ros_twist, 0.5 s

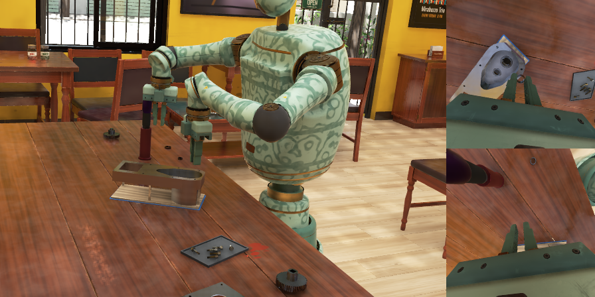R 404 -203 932, 0 0 -100, -90 43 0, 13. L 402 136 907, -1 0 -100, 1 100 0, 17. Base. Camera 1018 1610 1423, -41 -87 -29, -91 41 8

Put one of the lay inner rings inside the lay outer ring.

right_twist: {linear: {x: 0.000, y: 0.000, z: 0.000}, angular: {x: 0.00, y: 0.00, z: 0.00}}
right_gripper: {position: 0.013}
left_twist: {linear: {x: 0.078, y: -0.113, z: -0.047}, angular: {x: 0.00, y: 0.00, z: 0.00}}
left_gripper: {position: 0.007}
cmd_vel: {linear: {x: 0.000, y: 0.000}, angular: {z: 0.000}}
